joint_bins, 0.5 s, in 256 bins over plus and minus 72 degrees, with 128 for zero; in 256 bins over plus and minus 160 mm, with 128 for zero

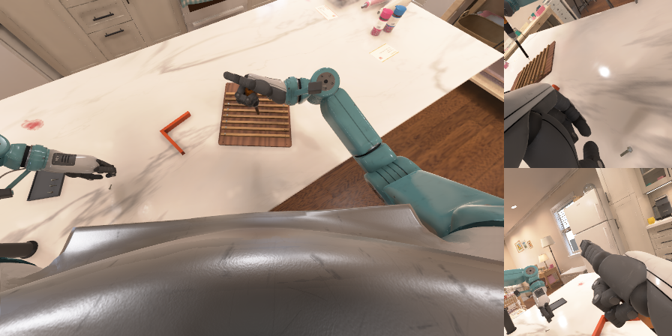R joints 37 22 -33 97 104 -59 2, 424 23 217, -54 77 -34, 73 63 25, 0, tips 65 95 79, 22 38 60, 5 36 57. L joints -7 72 -1 90 111 -71 -92, 343 448 39, 0 0 -100, -16 99 0, 2, tips 17 -34 106, 18 -60 108, 6 -43 74. Torso joints 280. Base. Head -4 68. Camera 136 -4 549, 37 -3 -93, -7 -100 0

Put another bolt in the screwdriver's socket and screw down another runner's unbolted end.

127 130 146 111 144 131 137 0 128 128 128 128 128 128 128 128 128 126 128 130 127 129 127 125 5 128 128 128 128 128 128 128 128 128 128 128 128 128 128 128
